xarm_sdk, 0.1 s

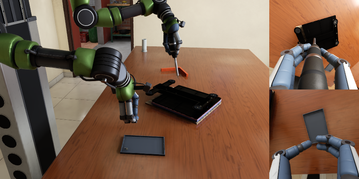R 385 -106 108, 22 7 -97, -7 -99 -9, 10, tips 0 -14 129, 12 13 130, -12 13 131. L 493 299 227, 19 -14 -97, 59 -77 23, 19, tips 0 21 145, 12 -16 146, -12 -14 145. Base. Camera 512 -728 511, -18 89 -42, 98 19 -2
right.set_servo_cartesian([385.1, -106.3, 107.9, -174.9, -12.4, -5.1])
right.set_gripper_position(67)
right.move_thumb(0.0, -14.3, 129.5)
right.move_index(11.5, 12.8, 130.3)
right.move_middle(-11.5, 12.6, 130.6)
left.set_servo_cartesian([492.7, 298.8, 227.5, 166.7, -3.7, 38.1])
left.set_gripper_position(127)
left.move_thumb(0.0, 20.6, 144.5)
left.move_index(11.5, -16.4, 145.9)
left.move_middle(-11.5, -14.2, 145.3)
base.move(0.0, 0.0, 0.0)

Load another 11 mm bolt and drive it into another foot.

right.set_servo_cartesian([355.2, -119.8, 100.2, -178.1, -3.8, -22.3])
right.set_gripper_position(66)
right.move_thumb(0.0, -13.8, 129.4)
right.move_index(11.5, 12.5, 130.3)
right.move_middle(-11.5, 12.7, 130.5)
left.set_servo_cartesian([488.2, 349.1, 220.3, 177.6, -0.5, 39.3])
left.set_gripper_position(26)
left.move_thumb(0.0, -11.3, 128.5)
left.move_index(11.5, 11.5, 131.9)
left.move_middle(-11.5, 6.7, 135.4)
base.move(0.0, 0.2, 0.0)
